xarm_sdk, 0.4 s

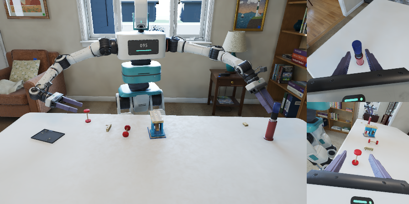R 287 -444 99, 26 90 -34, 97 -25 5, 81. L 716 555 173, 63 33 -71, 47 -88 1, 52. Base. Camera 1511 -280 642, -89 22 -40, 24 97 0
right.set_servo_cartesian([286.5, -443.6, 98.5, 171.0, -69.8, 83.8])
right.set_gripper_position(535)
left.set_servo_cartesian([716.2, 554.9, 173.1, 179.1, -45.0, 28.7])
left.set_gripper_position(347)
base.move(0.0, 0.0, 0.0)

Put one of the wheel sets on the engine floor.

right.set_servo_cartesian([291.4, -429.9, 99.9, 179.7, -75.0, 74.9])
left.set_servo_cartesian([671.2, 541.9, 177.7, 157.4, -34.0, 61.7])
left.set_gripper_position(353)
base.move(0.1, -0.1, 0.0)
